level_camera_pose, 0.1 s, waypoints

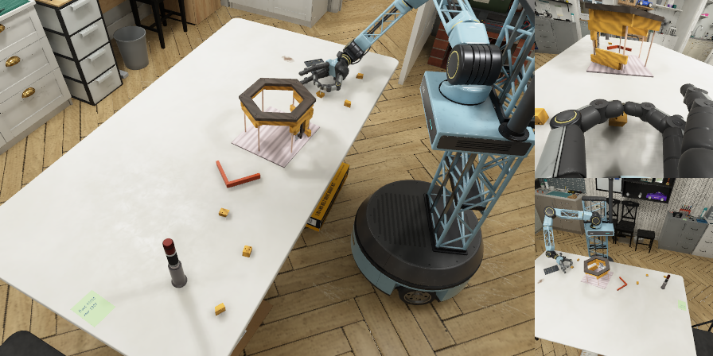R 240 1109 1590, -62 22 -75, -78 -8 62, 0, tips 0 -13 158, 30 100 174, 0 9 161, -30 100 174. Base. Camera 1154, 0 73 68, 100 0 0
R560777648438522425422492562000t500500500i500500500m500500500r500500500 B500500500

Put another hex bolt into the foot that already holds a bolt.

R562778647438523425422493562000t500503498i500501500m500495497r500501499
